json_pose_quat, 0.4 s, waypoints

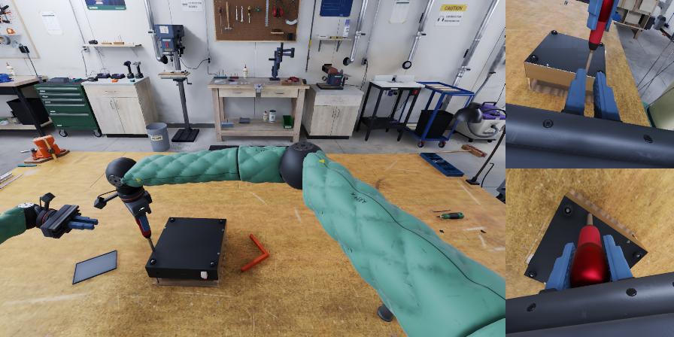R 668 380 1023, 0 0 -100, 71 71 0, 35. L 679 567 1008, 0 -99 -17, -100 0 0, 11. Camera 153 11 1582, 84 0 -54, 1 -100 1
{"right": {"position": [0.668, 0.380, 1.023], "rotation": [0.000, 0.382, 0.924, -0.001], "gripper": 0.035}, "left": {"position": [0.679, 0.567, 1.008], "rotation": [0.456, 0.541, -0.541, 0.455], "gripper": 0.011}}

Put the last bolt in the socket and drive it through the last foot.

{"right": {"position": [0.669, 0.379, 1.020], "rotation": [0.002, 0.382, 0.924, 0.000], "gripper": 0.025}}
